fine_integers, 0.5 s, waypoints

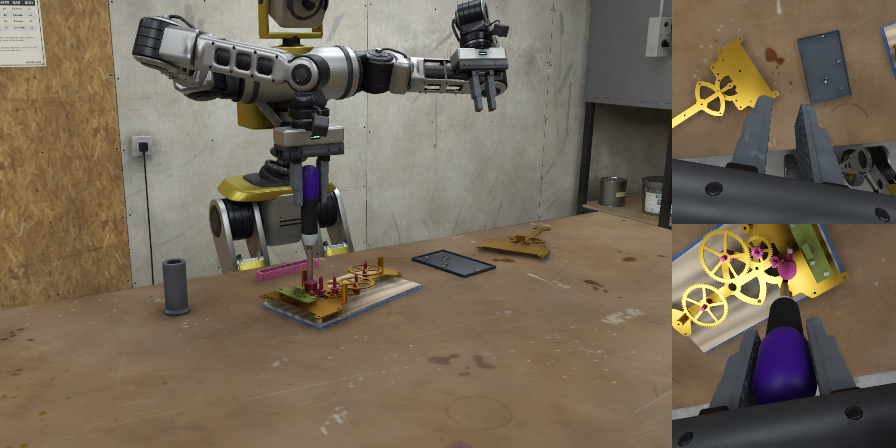R 512 -188 190, -1 0 -100, 0 -100 0, 34. L 396 287 317, 41 -11 -90, -26 -97 0, 20. Base. Camera 1567 -703 450, -85 46 -25, 47 88 -1
51170,-18843,19044,31410,-41,-81,3438,39591,28731,31663,29869,-3948,6690,1959,0,0,0

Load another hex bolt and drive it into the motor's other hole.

51163,-18845,18653,31429,-32,-14,0,39636,28716,31652,29871,-3950,6678,1959,1,6,1
